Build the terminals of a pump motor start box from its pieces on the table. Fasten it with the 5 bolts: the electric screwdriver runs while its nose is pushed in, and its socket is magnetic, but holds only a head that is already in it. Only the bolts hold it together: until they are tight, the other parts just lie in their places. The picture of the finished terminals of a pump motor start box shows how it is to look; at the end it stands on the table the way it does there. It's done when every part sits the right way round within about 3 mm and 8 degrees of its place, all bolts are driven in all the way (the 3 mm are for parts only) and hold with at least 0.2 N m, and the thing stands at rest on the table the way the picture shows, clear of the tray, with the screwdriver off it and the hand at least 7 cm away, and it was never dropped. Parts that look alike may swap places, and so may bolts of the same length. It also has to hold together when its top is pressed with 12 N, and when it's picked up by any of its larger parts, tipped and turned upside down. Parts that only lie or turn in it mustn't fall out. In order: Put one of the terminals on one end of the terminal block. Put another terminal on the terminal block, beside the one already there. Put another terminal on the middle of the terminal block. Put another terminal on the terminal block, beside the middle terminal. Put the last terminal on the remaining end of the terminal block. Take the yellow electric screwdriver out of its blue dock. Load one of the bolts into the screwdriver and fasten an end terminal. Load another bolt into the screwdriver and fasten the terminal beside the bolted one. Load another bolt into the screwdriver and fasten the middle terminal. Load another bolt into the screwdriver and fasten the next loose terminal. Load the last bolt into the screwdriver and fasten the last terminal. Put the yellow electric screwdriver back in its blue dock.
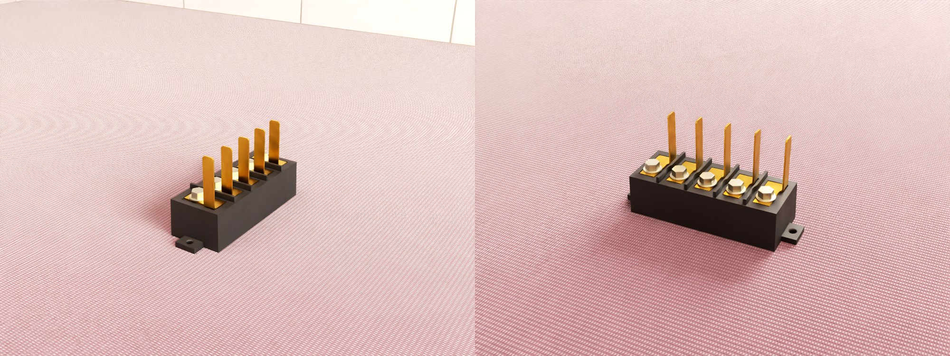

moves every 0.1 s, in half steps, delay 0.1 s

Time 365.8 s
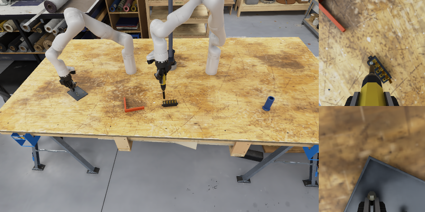C548 R319739524499600501595501470004e377606517 L494686475501600498557501582031e560589510

R509460493500482496500 L482468499500536500500
R519460486499464490500 L474468500500550500500
R531466481499448486500 L472470502500554502500
R539470483497436482500 L472472502500550502500
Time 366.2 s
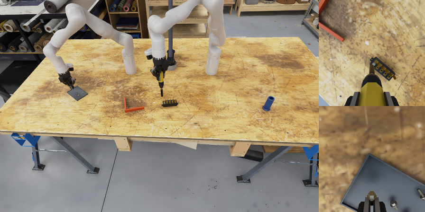C548 R322731522503600501599497488004e379601520 L489680475499600498578502563031e558591508

R545470480492430481500 L480480504500542500500
R545468480492430481500 L484486503500530500500
R544468478490430481500 L492492501500516502500
R545474480488432481500 L496496500
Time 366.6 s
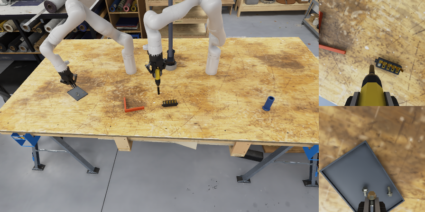C548 R331724518516599501591485538004e379597526 L485676475498600499592502540031e557592507

R549480482484432479500e483490532
R554486479482434479500e479490538
R558490479480436480500
R564490477478436480500
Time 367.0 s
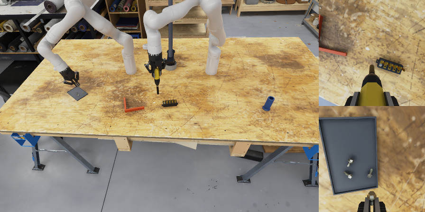C548 R343720513531595501555481581004e375595532 L485676475498600499592502539031e557592507

R566490474476436480500
R568492476476436480500
R566492478474438480500
R568492476470440478500
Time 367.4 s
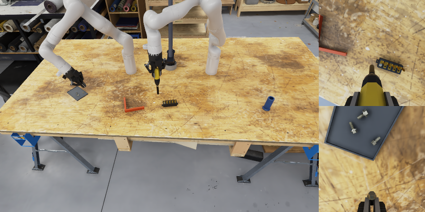C548 R357718508543590502510493599004e374595534 L485676475498600499592502539031e557592507

R568492478468440479500
R567492480466442479500
R566490478464442479500
R566492476462444479500
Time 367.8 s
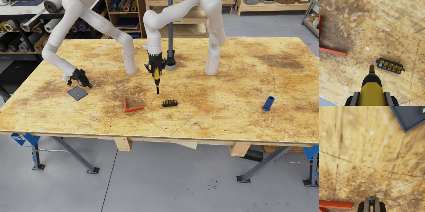C548 R369717504553584502473515595004e371595537 L485676475498600499592502539031e557592507

R568494476462444479500
R570496478460448477500
R570496478460450477500
R570498478458452477500
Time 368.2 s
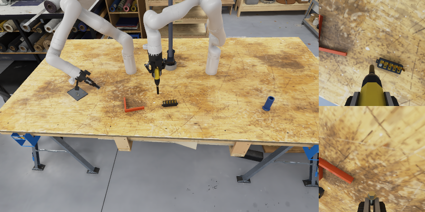C548 R384715499565576503443545569004e367598538 L485676475498600499592502539031e557592507

R574498478454452478500
R576500478452452478500e467524509
R580500477450454478500
R580500477450456478500
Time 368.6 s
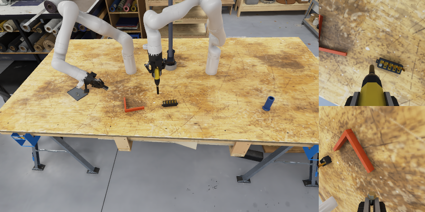C548 R402715494576565505435573521004e360603538 L485676475498600499592503539031e557592507

R578500477448458478500
R581500479448460478500
R578500477446462476500
R578502475444462477500
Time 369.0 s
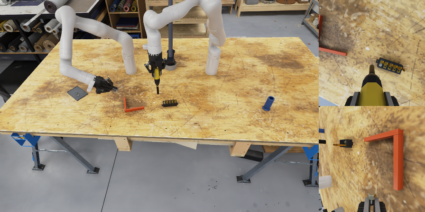C548 R416715490582556506446581479004e354612536 L485676475498600499592502539031e557592507

R584506475442464477500
R590508474442468477500
R594512474442470477500
R598514474440470477500
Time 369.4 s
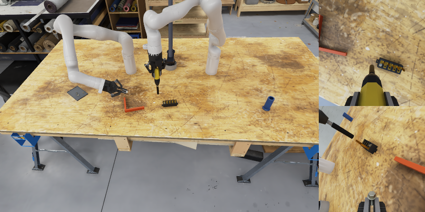C548 R434716485589545508470570435004e346626531 L485676475498600499592503539031e557592507

R604516473438472477500
R604518473436474477500
R604520471436478477500
R600522472438480477500
